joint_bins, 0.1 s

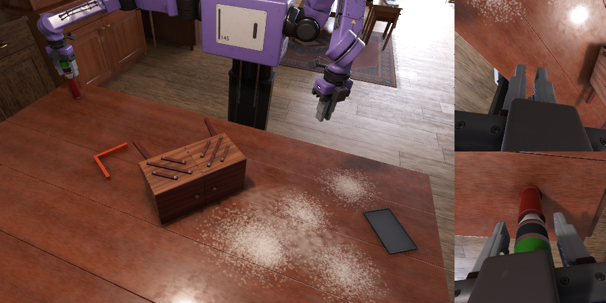R joints 83 94 83 61 -55 -92 -21, 340 -743 132, 1 0 -100, 26 -97 0, 60. L joints 169 15 -16 117 1 -57 46, 419 381 273, 0 0 -100, 66 -75 0, 14. Torso joints 757. Base. Camera 1192 351 785, -68 -25 -69, -36 93 3

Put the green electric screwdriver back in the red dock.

130 129 130 129 128 124 130 162 128 128 128 128 128 128 128 38 128 128 128 128
